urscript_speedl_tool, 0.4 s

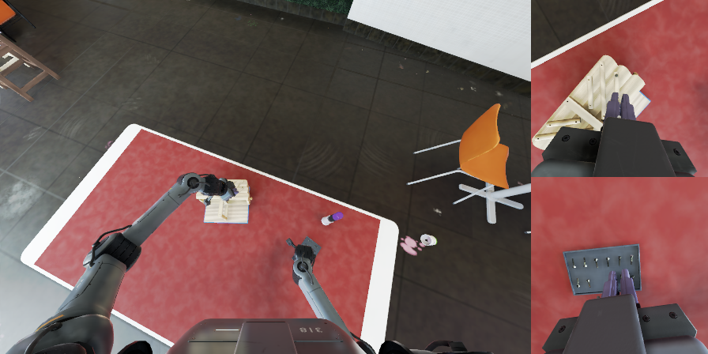R 198 1010 -57, 18 98 -12, -56 0 -83, 10. L -155 856 255, 31 94 17, 50 0 -86, 6. Base. Head 0 69. Camera 1050, 0 93 36, 100 0 0

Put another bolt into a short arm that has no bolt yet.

speedl(in_tool([-0.005, -0.001, 0.027, -0.01, 0.00, 0.02]), a=5) # right
rq_move(228) # right
speedl(in_tool([-0.005, 0.001, 0.013, 0.00, 0.00, 0.00]), a=5) # left
rq_move(255) # left
set_base([0.000, 0.000, 0.000])
set_head([0.00, 0.00])
